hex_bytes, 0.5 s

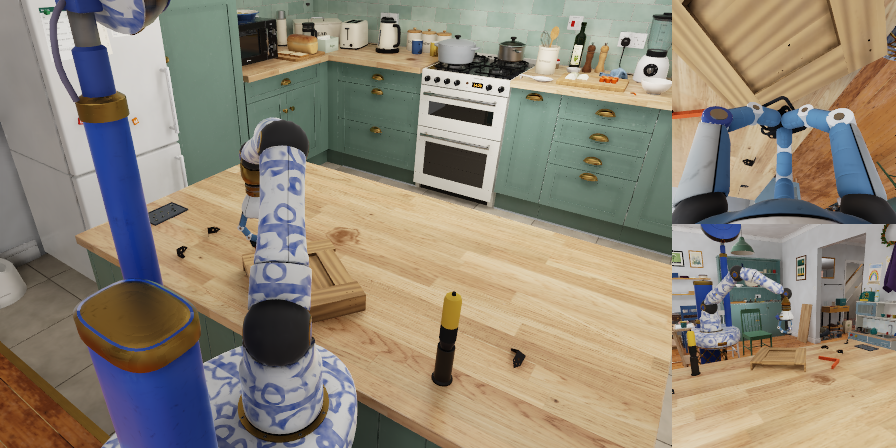R -203 705 1155, 0 100 -1, -65 0 -76, 4, tips 0 -13 132, 5 3 132, -10 6 131. Base. Camera 868, 0 49 87, 100 0 0

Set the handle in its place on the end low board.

808806B84800800800FFF800800800800800800800800800800800800
